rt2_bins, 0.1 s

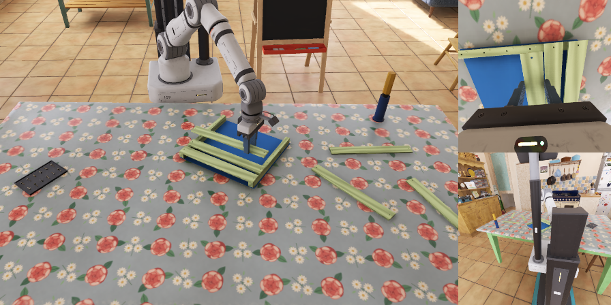R 656 258 834, 1 0 -100, 78 -62 1, 39. Base. Camera 1680 56 1672, -76 9 -64, 12 99 0

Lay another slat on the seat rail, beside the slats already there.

0 129 130 126 128 128 128 200 128 128 128
